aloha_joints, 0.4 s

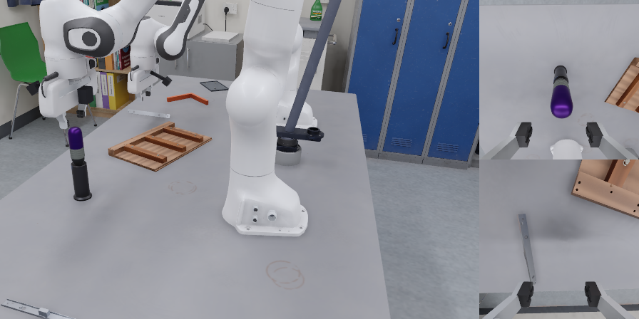R joints 0 21 19 130 -13 31 31, 564 -177 107, 0 0 -100, 4 100 0, 60. L joints 2 -8 -8 144 -2 44 -4, 510 400 231, 0 0 -100, -1 -100 0, 64. Camera -71 1325 632, 15 -89 -44, -98 -19 5
[0.043, -0.138, -0.133, 2.515, -0.029, 0.761, -0.075, 0.80, 0.001, 0.364, 0.331, 2.268, -0.226, 0.537, 0.544, 0.76]

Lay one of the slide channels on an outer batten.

[-0.014, -0.188, -0.201, 2.563, -0.054, 0.768, -0.193, 0.75, 0.001, 0.363, 0.330, 2.269, -0.227, 0.536, 0.545, 0.76]
